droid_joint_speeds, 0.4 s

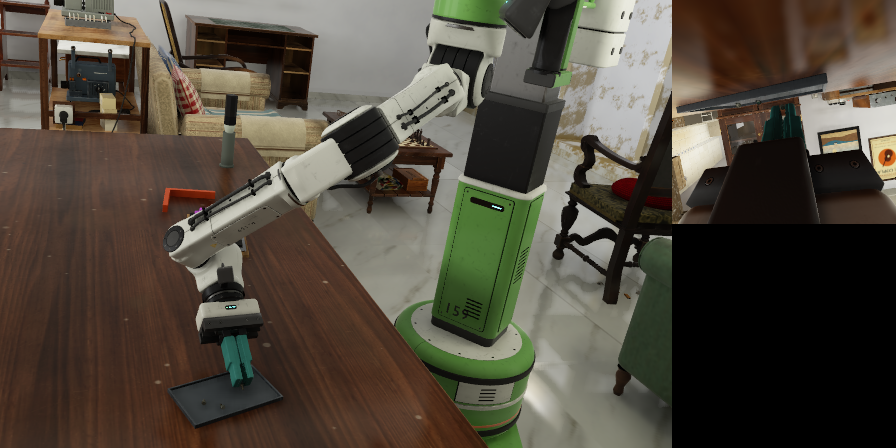R joints -8 81 130 73 -48 -95 38, 869 -23 33, 45 75 -48, -85 52 0, 6. Torso joints 431. Base. Camera 1533 517 629, -79 -49 -36, -56 81 13

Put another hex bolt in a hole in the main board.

[-0.11, 0.13, -0.40, 0.22, -0.55, -0.20, -0.21, 1.00, -0.011, 0.000, 0.000, 0.000]
